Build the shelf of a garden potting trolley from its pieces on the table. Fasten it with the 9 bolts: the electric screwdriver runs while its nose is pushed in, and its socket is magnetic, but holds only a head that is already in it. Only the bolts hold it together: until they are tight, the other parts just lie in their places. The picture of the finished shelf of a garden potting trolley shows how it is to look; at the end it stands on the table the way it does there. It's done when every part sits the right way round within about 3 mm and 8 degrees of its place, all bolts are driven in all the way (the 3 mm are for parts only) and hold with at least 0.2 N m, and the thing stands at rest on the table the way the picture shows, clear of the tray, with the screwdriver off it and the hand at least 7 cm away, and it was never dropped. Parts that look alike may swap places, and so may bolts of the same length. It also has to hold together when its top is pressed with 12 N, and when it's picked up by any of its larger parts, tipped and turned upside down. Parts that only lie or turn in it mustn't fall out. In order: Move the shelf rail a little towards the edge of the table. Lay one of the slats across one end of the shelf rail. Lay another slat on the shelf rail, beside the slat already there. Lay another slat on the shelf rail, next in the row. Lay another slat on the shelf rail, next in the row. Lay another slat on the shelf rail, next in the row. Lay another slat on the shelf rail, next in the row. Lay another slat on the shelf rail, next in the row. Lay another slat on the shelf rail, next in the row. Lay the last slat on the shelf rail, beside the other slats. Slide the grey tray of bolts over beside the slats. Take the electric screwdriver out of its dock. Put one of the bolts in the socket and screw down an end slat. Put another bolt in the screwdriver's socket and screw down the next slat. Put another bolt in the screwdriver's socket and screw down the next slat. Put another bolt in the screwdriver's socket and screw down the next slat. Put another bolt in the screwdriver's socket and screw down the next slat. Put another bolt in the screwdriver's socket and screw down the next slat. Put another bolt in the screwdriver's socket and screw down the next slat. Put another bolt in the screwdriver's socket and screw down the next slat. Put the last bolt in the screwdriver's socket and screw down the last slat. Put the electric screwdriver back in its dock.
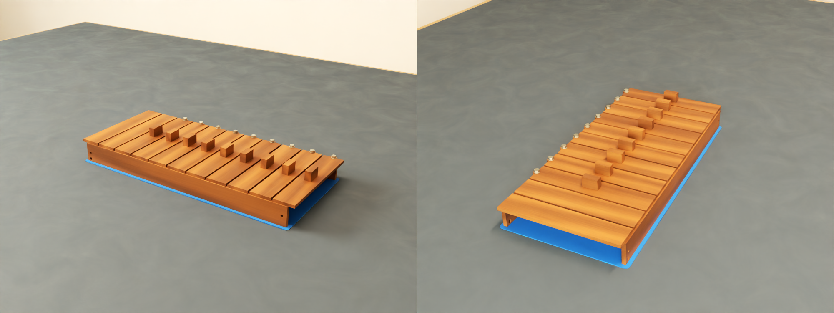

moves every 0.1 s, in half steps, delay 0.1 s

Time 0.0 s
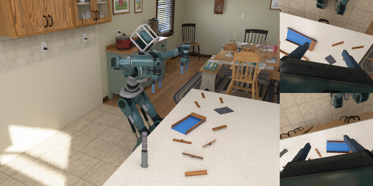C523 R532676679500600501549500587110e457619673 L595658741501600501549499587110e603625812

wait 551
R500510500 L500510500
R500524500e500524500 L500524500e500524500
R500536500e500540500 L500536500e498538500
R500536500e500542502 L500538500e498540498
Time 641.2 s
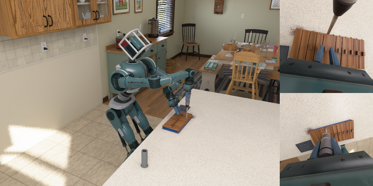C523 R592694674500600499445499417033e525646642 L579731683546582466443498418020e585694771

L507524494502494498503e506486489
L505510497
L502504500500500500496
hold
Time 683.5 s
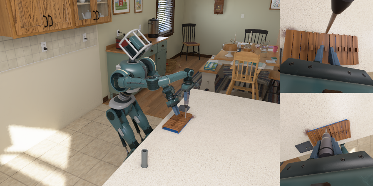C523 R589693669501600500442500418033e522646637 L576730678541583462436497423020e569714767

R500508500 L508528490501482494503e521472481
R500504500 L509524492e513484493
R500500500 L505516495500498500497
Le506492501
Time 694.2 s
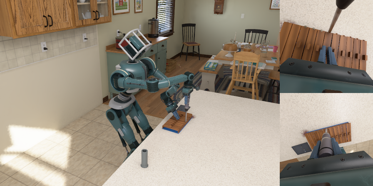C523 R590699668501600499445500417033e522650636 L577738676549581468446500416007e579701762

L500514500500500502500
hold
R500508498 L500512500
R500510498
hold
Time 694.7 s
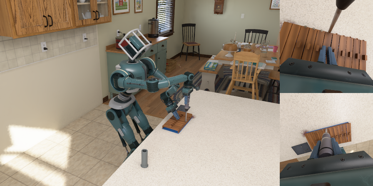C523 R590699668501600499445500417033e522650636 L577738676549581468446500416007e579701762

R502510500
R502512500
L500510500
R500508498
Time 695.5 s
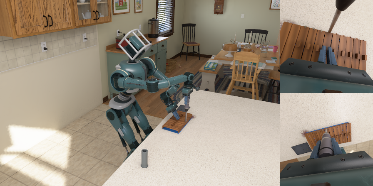C523 R590699668501600500445500417033e522650636 L577738676549581468446500416007e579701762

hold
hold
R500510500
hold
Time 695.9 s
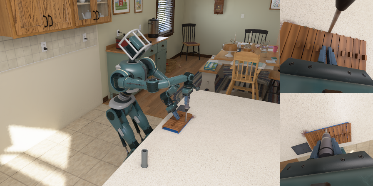C523 R590700668501600500445500417033e522650636 L577738676549581468446500416007e579701762

hold
hold
hold
hold
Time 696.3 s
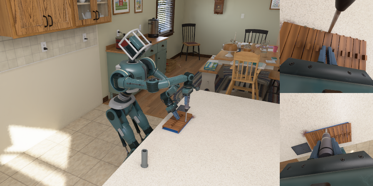C523 R590700668501600499445500417033e522650636 L577738676549581468446500416007e579701762

hold
hold
hold
R500510498
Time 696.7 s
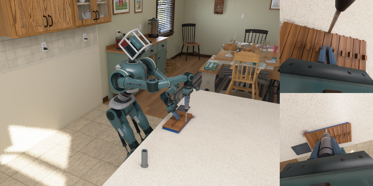C523 R590700668501600499445500417033e522650636 L577738676549581468446500416007e579701762

hold
hold
L500514502
hold
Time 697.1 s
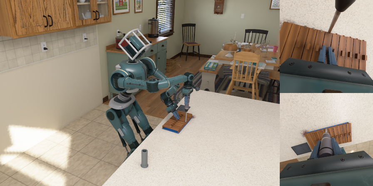C523 R590700668501600499445500417033e522650636 L577738676549581468446499416007e579701762

hold
L500512502
R502510500
hold
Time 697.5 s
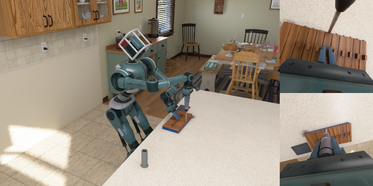C523 R590700668501600499445500417033e522650636 L577738676549581468446499416007e579701762

hold
hold
hold
L500514502
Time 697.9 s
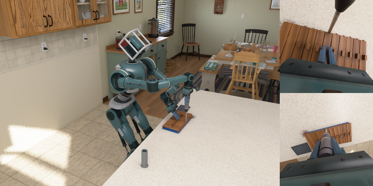C523 R590700668501600499445500417033e522651636 L577738676549581468446499416007e579701762

hold
hold
R500510498 L500512502
hold
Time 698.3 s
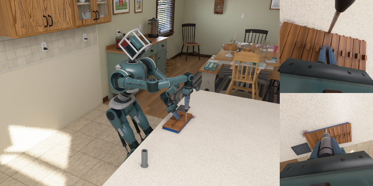C523 R590700668501600499445500416033e522651636 L577738676549581468446499416007e578701762

hold
R500508500
hold
hold
hold
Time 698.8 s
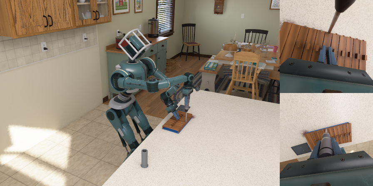C523 R590700668501600499445500417033e522651636 L577738676549581468446499416007e579701762

hold
Re502518502 Le471542506
hold
hold
hold
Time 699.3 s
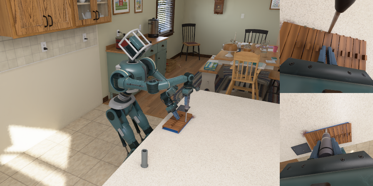C523 R590700668501600499445500417033e522652636 L577738676549581468446499416007e575706763

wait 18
R500504500
R500500500
R500492498
R500482498
R500464498
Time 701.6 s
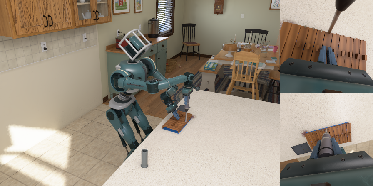C523 R590700668501600499445500417033e522652636 L577738676549581468446499416007e575706763

R500454500 L500510502502500502514
R502466502 L500506500502500502511e504492499
R502480500 L502500500
R500490500 L502498502e512482497
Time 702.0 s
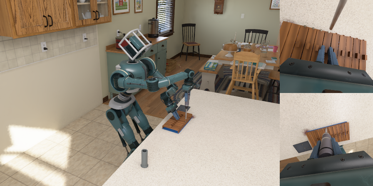C523 R590693667500600500445500417033e522648637 L576739675549581468446499416017e575705763

hold
L500498500
L498496500e506492499
L498490502
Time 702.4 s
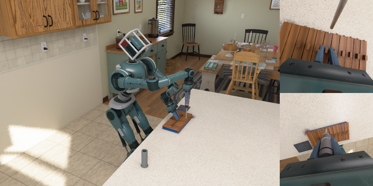C523 R590692668500600500445500417033e522648637 L577738676549581469446500416018e577703762

L495480503500500500495e516478497
L489464506e521466492
L489456515502502502492e528452496
L500466539511510506500e539442520
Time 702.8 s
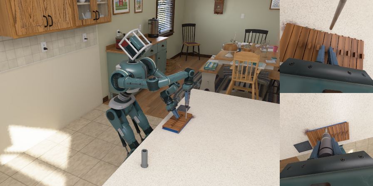C523 R590692667500600500445500417033e522648637 L576734676549581468446500416013e580699761

L518482564519516510500
L536498580526520515500
L543506587526524517500e529466586
L547508588526526517500
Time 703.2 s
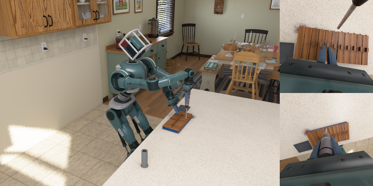C523 R590692667500600500445500417033e522648637 L578729688540588474438505422007e587689771

L547510588527528519500
L547508588525528519500
L547508588523526520500e498484578
R500498500 L547510588521528522500
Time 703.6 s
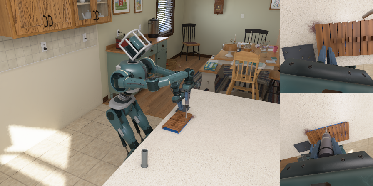C523 R590692667500600500445500417033e522648637 L588731707524596484423509437007e590683789

L545512588521528522500
L545512588519528523500
L537514580516526519500
L526526554511518514500
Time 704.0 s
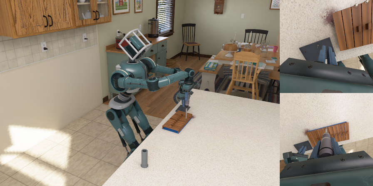C523 R590692667500600500445500417033e522648637 L597733725506600495411503455007e588679803

L514532528506510507500
L504528509503504503500
L501516504
L500508500
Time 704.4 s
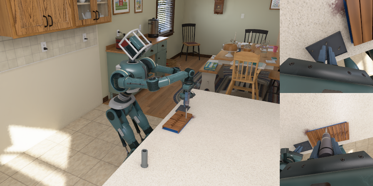C523 R590692667500600500445500417033e522648637 L601738733498600500407498463007e587680807

hold
hold
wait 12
L500502500
L500508502
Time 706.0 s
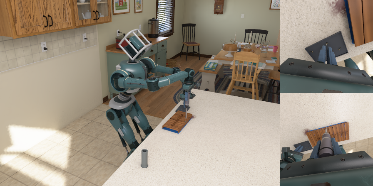C523 R590692667500600500445500417033e522648637 L601739733498600500407498463007e587680807

L498516502
L499524504
L499526504500502500500
L499522504
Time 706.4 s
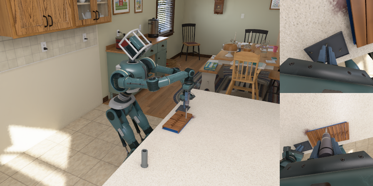C523 R590692667500600500445500417033e522648637 L601742733498600500407498463007e587681807

L498514502
L498508500
L500504500
L500502500
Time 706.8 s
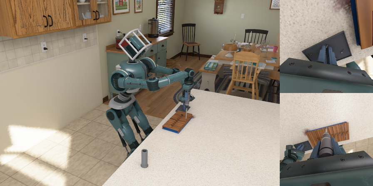C523 R590692667500600500445500417033e522648637 L601746734498600500407498464007e586682807

hold
L500500500500500500493
hold
hold
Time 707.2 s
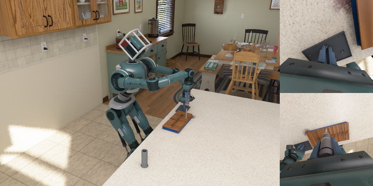C523 R590692667500600500445500417033e522648637 L601746734498600500407498464003e586682807

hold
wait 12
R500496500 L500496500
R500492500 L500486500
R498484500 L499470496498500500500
